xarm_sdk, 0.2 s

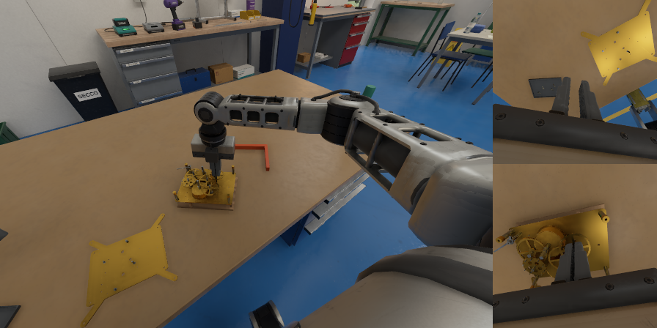R 503 -111 78, -1 6 -100, -46 -89 -5, 2. L 419 303 194, 0 0 -100, -63 -78 0, 15. Base. Head -25 45. Camera 113 -34 497, 64 -30 -71, -42 -91 0
right.set_servo_cartesian([503.1, -110.9, 78.4, -177.1, 1.8, -27.4])
right.set_gripper_position(17)
left.set_servo_cartesian([419.5, 303.4, 194.2, -179.8, 0.1, -39.0])
left.set_gripper_position(118)
base.move(0.0, 0.0, 0.0)
head.move(-24.7, 45.0)

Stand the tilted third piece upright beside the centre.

right.set_servo_cartesian([502.7, -109.6, 79.4, -177.2, 1.8, -27.3])
right.set_gripper_position(0)
left.set_servo_cartesian([419.8, 303.3, 194.0, -179.8, 0.1, -38.9])
base.move(0.2, 0.2, 0.0)
head.move(-24.6, 45.0)
